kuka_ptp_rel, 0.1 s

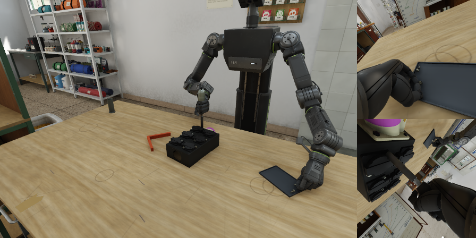R joints 17 26 -43 114 -13 -40 -50, 557 -72 183, 96 -26 -14, 23 95 -20, 0, tips 30 54 86, 17 30 58, 5 26 62, -7 23 59, -18 23 58. L joints 30 28 1 48 52 -49 -14, 606 407 1, 7 -34 -94, -98 -19 0, 0, tips 15 -34 90, 16 -45 92, 5 -37 53, -8 -35 48, -18 -34 43. Torso joints 751. Base. Camera 1338 426 577, -72 -55 -42, -59 81 -5

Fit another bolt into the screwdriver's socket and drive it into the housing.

L: PTP_REL {A1 -0.26, A2 0.19, A3 0.01, A4 0.94, A5 -0.23, A6 -0.47, A7 0.69}
L: SET_thumb({thumb_x -0.9, thumb_y 0.1, thumb_z 0.0})
L: SET_middle({middle_x 0.0, middle_y 0.1, middle_z 1.1})
